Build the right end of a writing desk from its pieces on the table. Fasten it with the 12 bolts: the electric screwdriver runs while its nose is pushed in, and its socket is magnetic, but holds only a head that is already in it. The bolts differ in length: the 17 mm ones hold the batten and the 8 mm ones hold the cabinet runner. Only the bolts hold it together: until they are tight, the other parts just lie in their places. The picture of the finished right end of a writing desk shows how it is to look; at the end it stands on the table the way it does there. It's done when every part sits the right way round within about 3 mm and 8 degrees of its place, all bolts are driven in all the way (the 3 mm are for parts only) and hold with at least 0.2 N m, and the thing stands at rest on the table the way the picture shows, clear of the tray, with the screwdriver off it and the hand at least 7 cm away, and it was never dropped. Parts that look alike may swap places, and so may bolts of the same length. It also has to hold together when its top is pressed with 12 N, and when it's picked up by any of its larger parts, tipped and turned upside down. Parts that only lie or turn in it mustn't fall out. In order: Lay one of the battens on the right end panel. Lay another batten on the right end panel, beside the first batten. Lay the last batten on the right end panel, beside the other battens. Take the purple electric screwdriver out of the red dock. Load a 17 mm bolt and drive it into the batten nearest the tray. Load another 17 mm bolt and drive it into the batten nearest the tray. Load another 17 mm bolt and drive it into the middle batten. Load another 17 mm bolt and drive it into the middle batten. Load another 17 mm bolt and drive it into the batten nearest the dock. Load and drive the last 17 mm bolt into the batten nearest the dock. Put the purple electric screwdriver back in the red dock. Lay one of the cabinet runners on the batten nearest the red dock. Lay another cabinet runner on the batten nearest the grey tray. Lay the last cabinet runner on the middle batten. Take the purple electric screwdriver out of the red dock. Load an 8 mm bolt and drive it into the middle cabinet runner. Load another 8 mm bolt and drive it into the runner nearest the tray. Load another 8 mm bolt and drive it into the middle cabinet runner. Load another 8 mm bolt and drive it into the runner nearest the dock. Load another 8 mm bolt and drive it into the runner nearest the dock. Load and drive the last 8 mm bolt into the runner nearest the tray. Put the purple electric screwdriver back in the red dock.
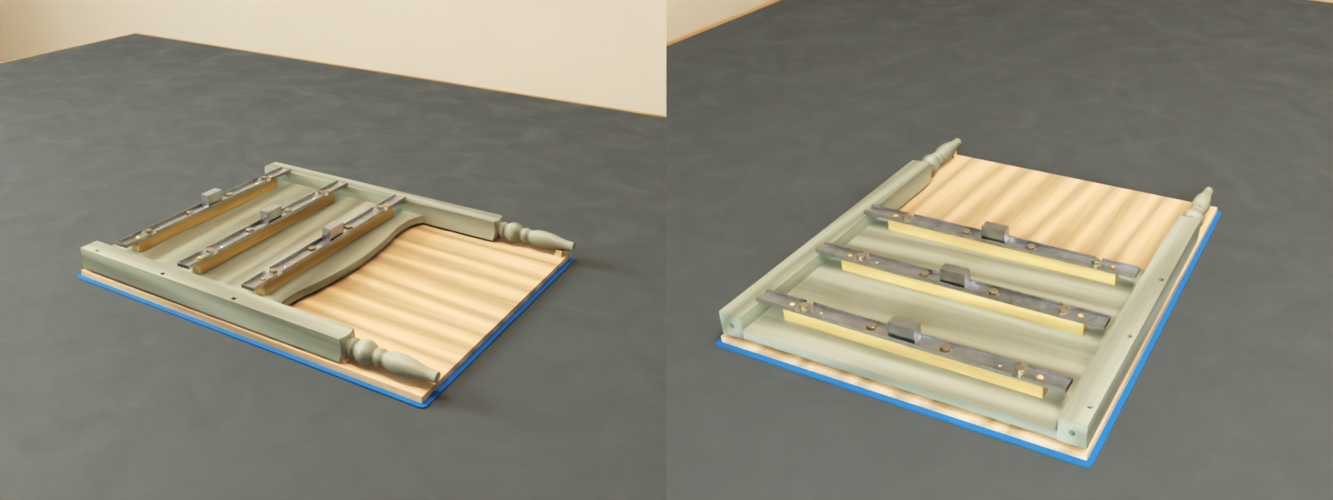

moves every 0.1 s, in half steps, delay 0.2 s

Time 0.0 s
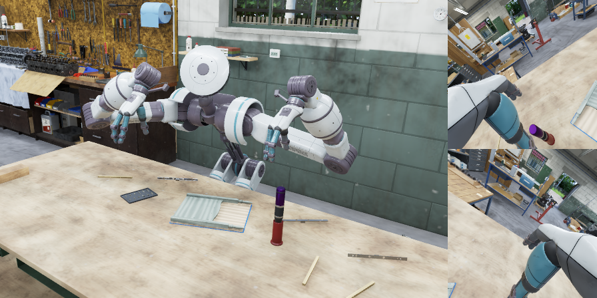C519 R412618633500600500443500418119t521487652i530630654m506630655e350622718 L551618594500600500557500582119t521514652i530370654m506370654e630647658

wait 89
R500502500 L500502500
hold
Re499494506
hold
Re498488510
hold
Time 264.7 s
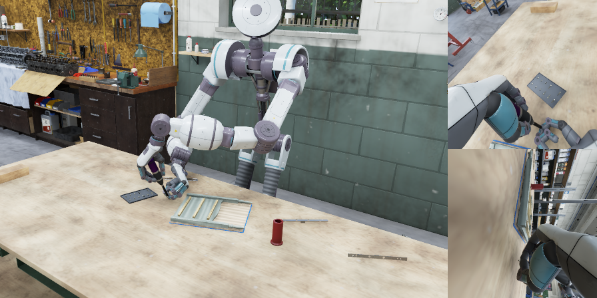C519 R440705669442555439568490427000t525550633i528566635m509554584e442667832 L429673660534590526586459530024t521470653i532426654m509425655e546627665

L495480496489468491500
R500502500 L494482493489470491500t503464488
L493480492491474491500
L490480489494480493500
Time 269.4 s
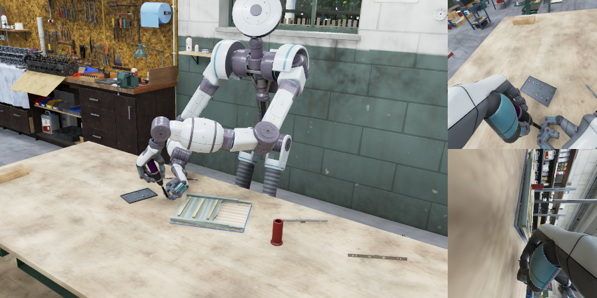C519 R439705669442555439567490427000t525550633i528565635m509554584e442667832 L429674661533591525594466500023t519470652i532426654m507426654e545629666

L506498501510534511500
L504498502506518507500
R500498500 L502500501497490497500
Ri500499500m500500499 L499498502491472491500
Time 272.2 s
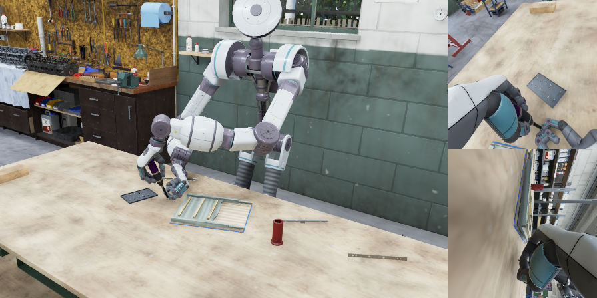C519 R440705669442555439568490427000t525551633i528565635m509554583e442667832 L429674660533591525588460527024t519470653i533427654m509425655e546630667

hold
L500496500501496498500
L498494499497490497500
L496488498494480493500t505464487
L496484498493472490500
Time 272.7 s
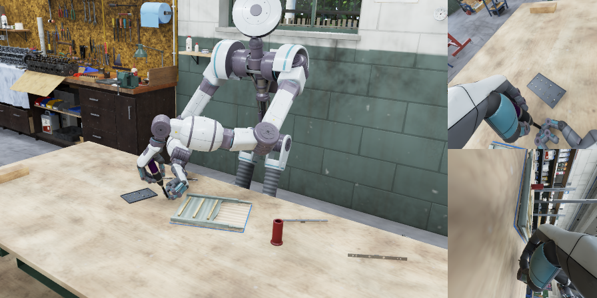C519 R440705669442555439568490427000t525551633i528565635m509554584e442667832 L429674660533591526587460529024t519470653i532427654m509425655e546630667

R502500501 L495482496492468490500
Rm500500499 L496482494491468487500
L493480492492470490500
L489480491493476492500t504464488
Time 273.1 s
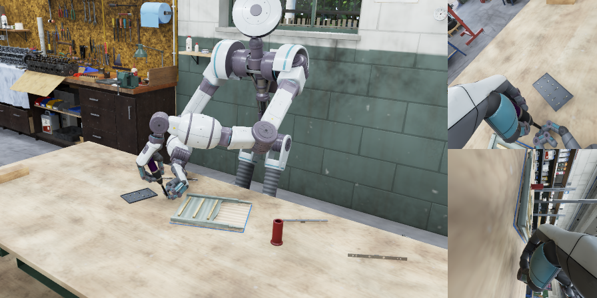C519 R440705669442555439568490427000t525551633i528565635m509554584e442667832 L428672659533590528576457548023t520470652i532426654m509425655e543628667

L490480489496484494500
R500500500m500500501 L488480488
L491486491
R500500500
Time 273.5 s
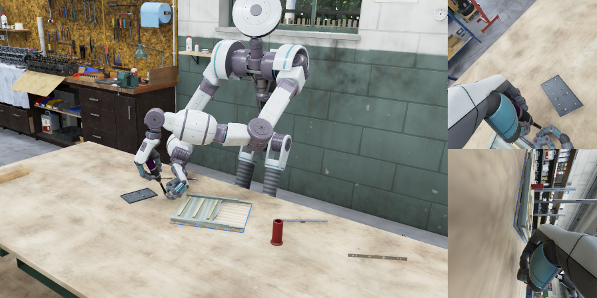C519 R440705669442555439567490427000t525551633i528565635m509554583e442667832 L426668657534589529565455561023t520470653i532426654m509425655e538624667

hold
hold
hold
hold
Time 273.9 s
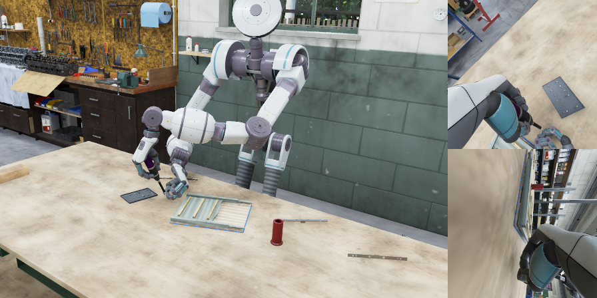C519 R440705669442555439568490427000t525551633i528565635m509554584e442667832 L426667657534589529565455561023t520470653i532426654m509425655e537624667

hold
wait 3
Lt505464487
hold
hold
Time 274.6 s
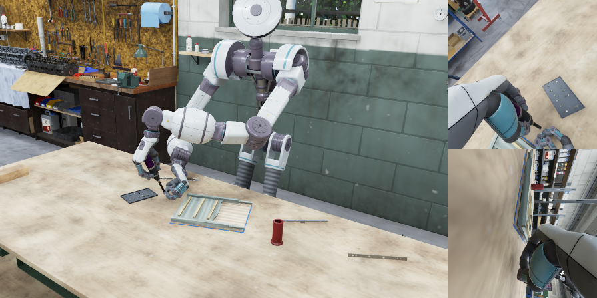C519 R440705669442555439568490427000t525551633i528565635m509554584e442667832 L426667657534589529565455561023t520470653i532426654m509425655e537624667

hold
hold
Lt504464488
hold
hold
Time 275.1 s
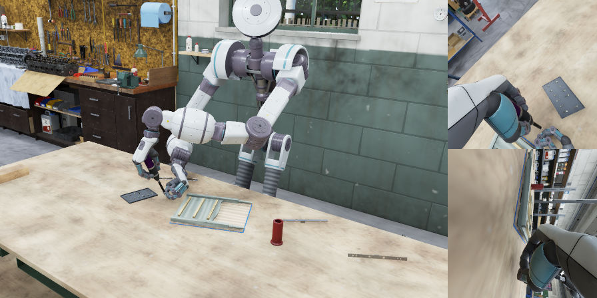C519 R440705669442555439568490427000t525551633i528565635m509554584e442667832 L426667657534589529565455561023t521470653i533426654m509425655e537624667

hold
hold
hold
hold
hold
hold
hold
hold
Lt503464487
Lt503464488
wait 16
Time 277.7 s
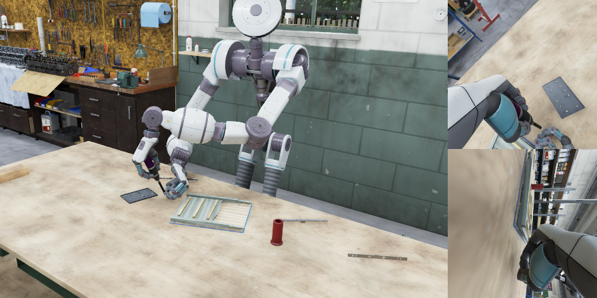C519 R440705669442555439568490427000t525551633i528565635m509554584e442667832 L426667657534589529565455561023t521470653i533426654m509425655e537624667

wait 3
Lm499520490
R504494506t500501499i500501500m500500502 L502490501t502464488
R508488512501502498500t500497499i500504500m500500506 L504480500i498516494
R504484520503506493500t500493500i499507501m500500506 L515466500497500503500
R496480523504512486500i499507500m500500507 L529456500494500504500e534494478
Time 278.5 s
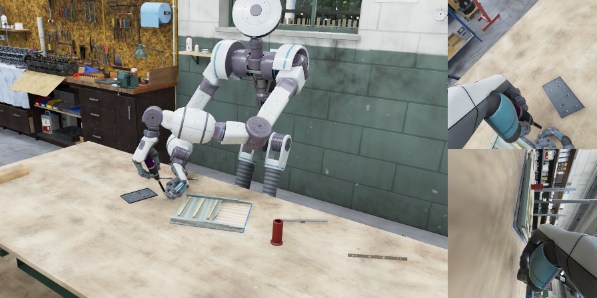C519 R440704670442555440567490427000t525551633i528565635m509554585e442667833 L426666657534589529565455561024t521470653i533426654m510425655e538624667

R480480524505522478500 L549456498491500509500t503464488m498520490e563494463
R463484523507530470500i500502500 L566464495489498515500
R447488520509536467500 L581478495485498519500e612520465
R436492519510538463500 L591490497481500522500
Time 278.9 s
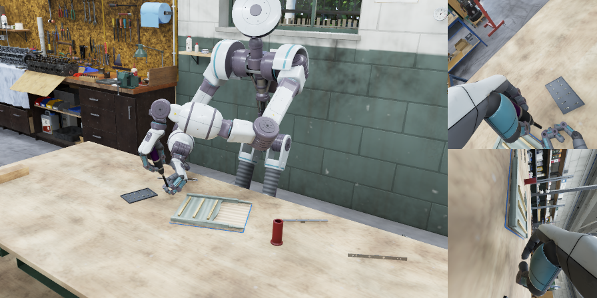C519 R436701676444566450554484417000t525544633i527573635m509554592e446669836 L435658656527593523568464564024t520470653i534427654m510425655e550624661

R433494518511540461500 L593502498479500523500t504464488
R429496516511540461500 L592510500481500522500
R429498516511540461500 L579516501485500519500
R429498516513540462500 L562522499489500515500
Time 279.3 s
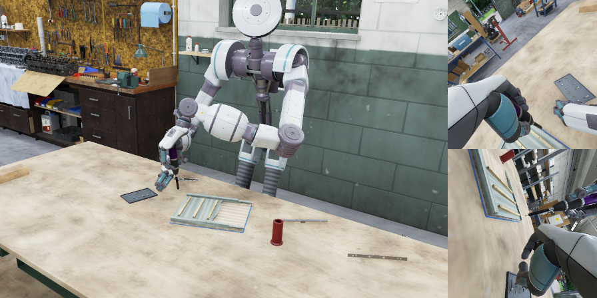C519 R424700680453582468527480406000t525544633i527573635m509554593e449671834 L451658655512599509572484568024t520470653i534427654m510425655e571629657

R428500518513540462500 L539524500494500508500
R426498517510540463500 L521520498
R428504518510540463500 L507510499
R429506516510538463500
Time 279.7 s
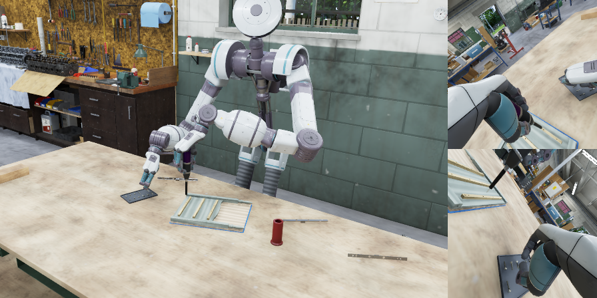C519 R408701685475596489490486402000t525544633i527573635m509554593e450673824 L463662655502600502573497569024t521470653i534427654m510425655e593635659

R439512514510532469500
R450514513508524477500e495498467
R469520510506514487500
R482518505503508493500 Lt504464488
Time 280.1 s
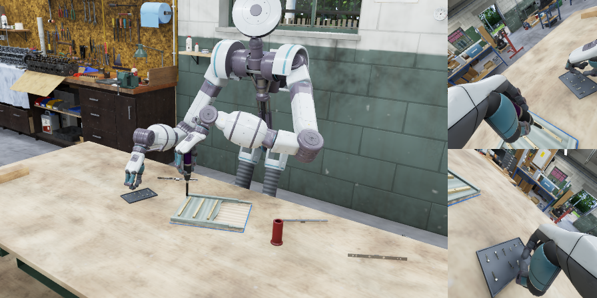C519 R397703688495600498467496406000t525544633i527573635m509554593e448672818 L463663655503600502573496569024t521470653i534427654m510425655e593635659

R492510503
hold
R499500502
hold
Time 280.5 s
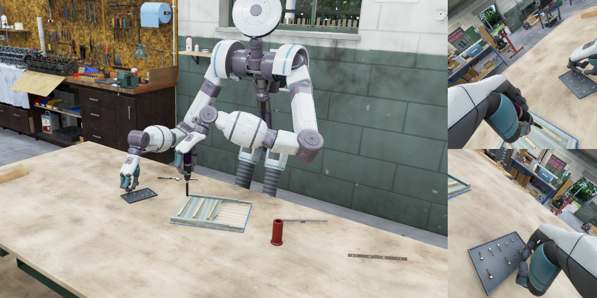C519 R394706689500600500462500408000t525544633i527573635m509554593e448672815 L463663655503600502573496569024t521470653i534427654m510425655e593635659

Lt505464488
hold
hold
hold
hold
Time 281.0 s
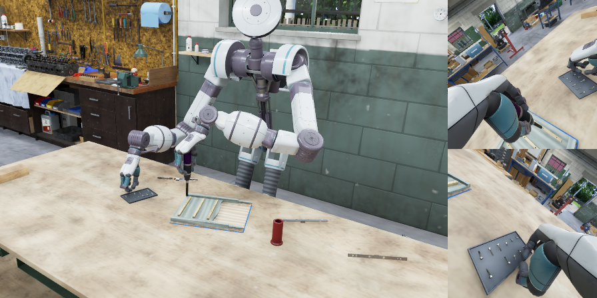C519 R394706689500600500462500408000t525544633i527573635m509554593e448672815 L463663655503600502573496569024t522470653i534426654m510425655e593635659

hold
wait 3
L497498503
L494498504
L494498504498500499500
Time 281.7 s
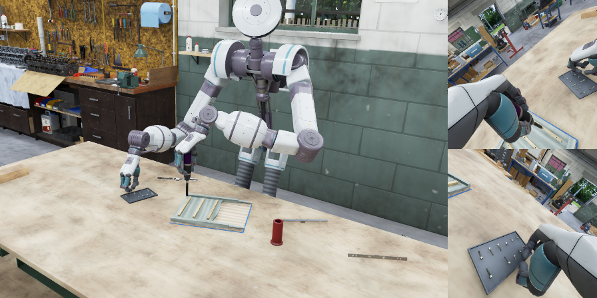C519 R394706689500600500462500408000t525544633i527573635m509554593e448672815 L463663655503600502573496569024t522470653i534426654m510425655e592635659

hold
hold
L500496500
hold
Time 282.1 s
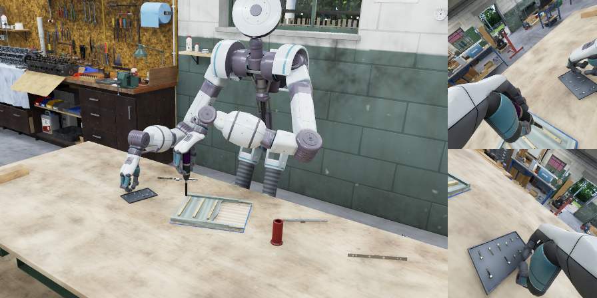C519 R394706689500600500462500408000t525544633i527573635m509554593e448672815 L462663656503600501573497569024t522470653i534426654m510425655e591635659

hold
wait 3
Lt503464487
hold
hold
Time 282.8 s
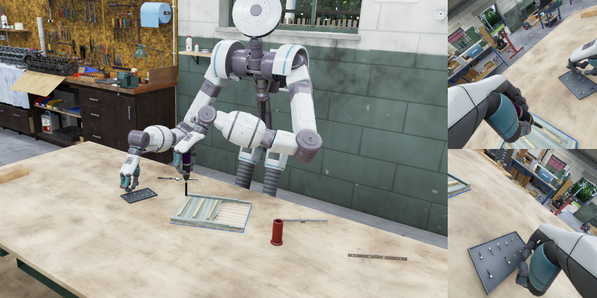C519 R394706689500600500462500408000t525544633i527573635m509554593e448672815 L462663655503600501573497569024t522470653i534426654m510425655e591635659

L500498500
L503500499
L503504499
L503508499
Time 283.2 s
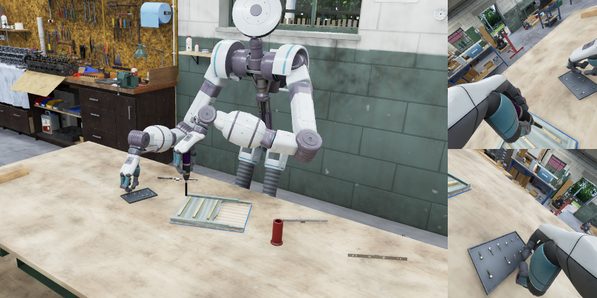C519 R394706689500600500462500408000t525544633i527573635m509554593e448672815 L462663655503600501573497569024t522470653i534426654m510425655e591635659

L503508499e507498499
L503506499
L500502500
Li497515494
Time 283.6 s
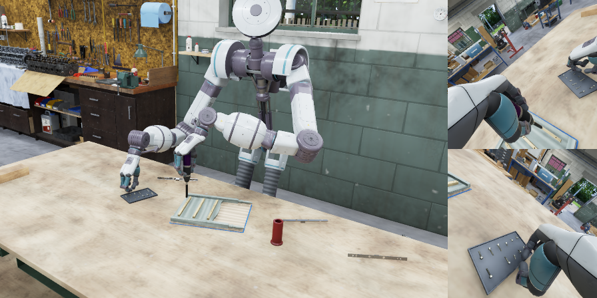C519 R394706689500600500462500408000t525544633i527573635m509554593e448672815 L463665655503600501573497569024t522470653i534426654m510425655e593635659

hold
hold
hold
Lm497520489
hold
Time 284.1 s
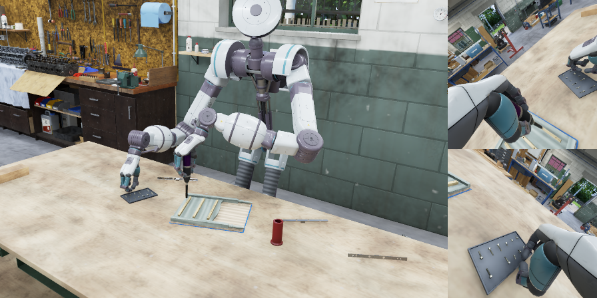C519 R394706689500600500462500408000t525544633i527573635m509554593e448672815 L462666655503600501573497569024t522470653i534426654m510425655e592635660

hold
Lm499520490
hold
L500498500
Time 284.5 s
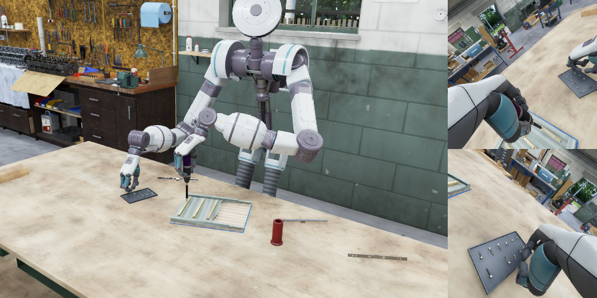C519 R394706689500600500462500408000t525544633i527573635m509554593e448672815 L462666655503600501573497569023t522470653i533426654m508426654e592635660

L500502500
L500504500
L500506500m500519490
L500506500t502464487
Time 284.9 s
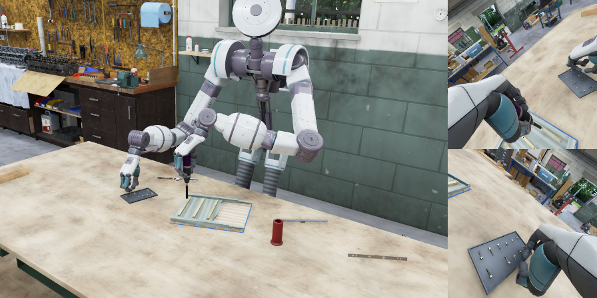C519 R394706689500600500462500408000t525544633i527573635m509554593e448672815 L462667655503600501573497569023t522470653i533426654m507426654e593635660

L500508500
L500508500
L502508501
L502504501
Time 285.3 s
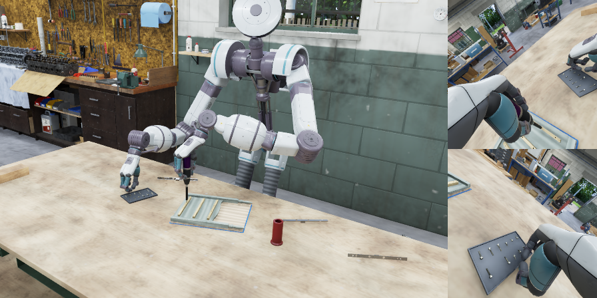C519 R394706689500600500462500408000t525544633i527573635m509554593e448672815 L462668655503600501573497569023t522470653i533426654m508426654e593636660

hold
L500500500
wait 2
Lt501464487
L500502500
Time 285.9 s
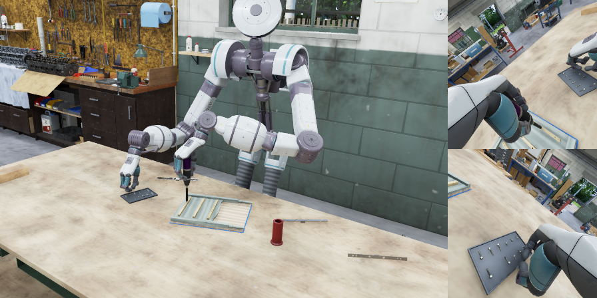C519 R394706689500600500462500408000t525544633i527573635m509554593e448672815 L462669655503600501573497569023t522470653i533426654m508426654e593636661

L500504500
L500506500
hold
hold
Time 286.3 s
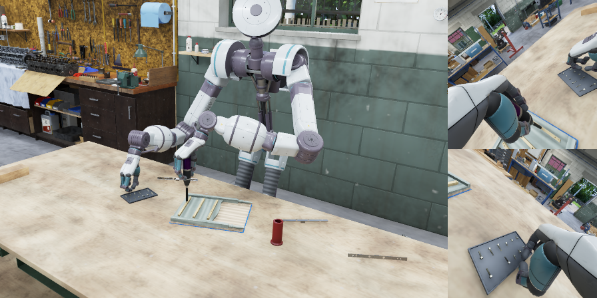C519 R394706689500600500462500408000t525544633i527573635m509554593e448672815 L462669655503600501573497569023t520470652i533426654m508426654e593637661

Lt503464488
L500506500
hold
hold
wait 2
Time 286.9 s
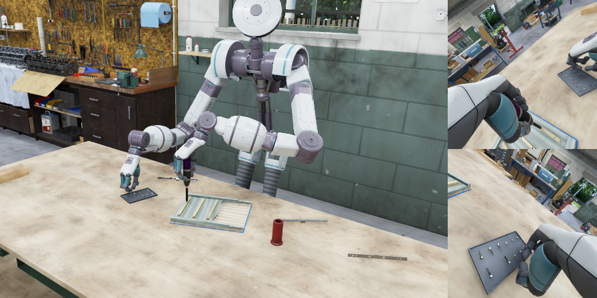C519 R394706689500600500462500408000t525544633i527573635m509554593e448672815 L462670655503600501573497569023t521470652i533426654m508426654e593637661

hold
L502506501
hold
hold
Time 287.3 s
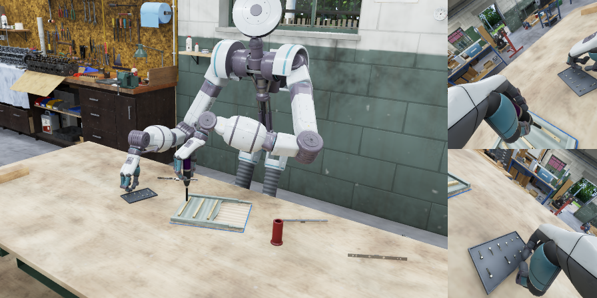C519 R394706689500600500462500408000t525544633i527573635m509554593e448672815 L462670655503600502573497569023t520470652i533426654m508426654e593637661

hold
hold
hold
hold
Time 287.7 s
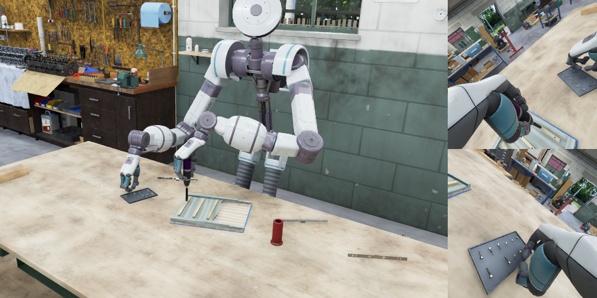C519 R394706689500600500462500408000t525544633i527573635m509554593e448672815 L462670655503600501573497569023t521470652i533426654m508426654e593637661

Lm500519491
hold
hold
L500508500
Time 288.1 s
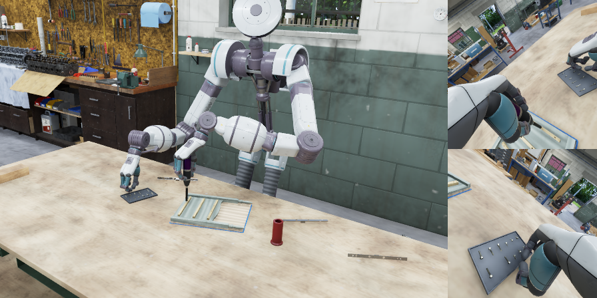C519 R394706689500600500462500408000t525544633i527573635m509554593e448672815 L462670655503600501573497569023t520470652i533427654m509425654e593637661

hold
hold
hold
hold
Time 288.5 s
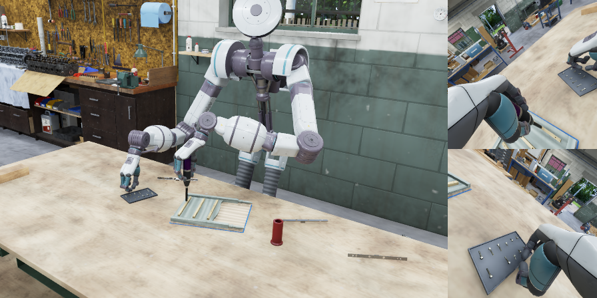C519 R394706689500600500462500408000t525544633i527573635m509554593e448672815 L462670655503600501573497569024t520470652i533427654m510425654e593637661

L500508500
hold
L501508503
L501508503
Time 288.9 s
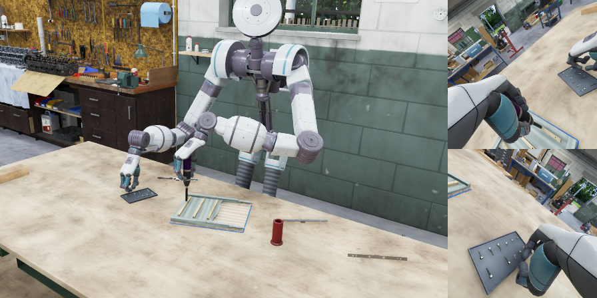C519 R394706689500600500462500408000t525544633i527573635m509554593e448672815 L462670655503600501573497569024t520470652i533427654m510425654e593637661

Lm498520490
hold
Lt504464487
hold
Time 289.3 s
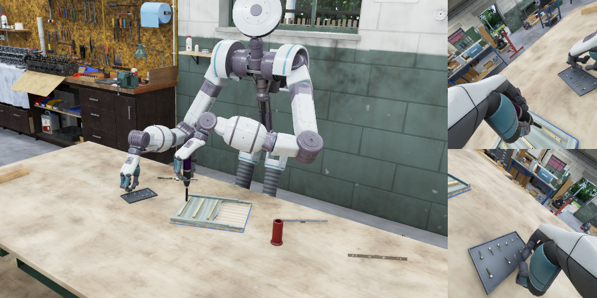C519 R394706689500600500462500408000t525544633i527573635m509554593e448672815 L462670655503600501573497569024t520470652i533427654m510425654e593637661

L500510500
hold
L501508503
hold
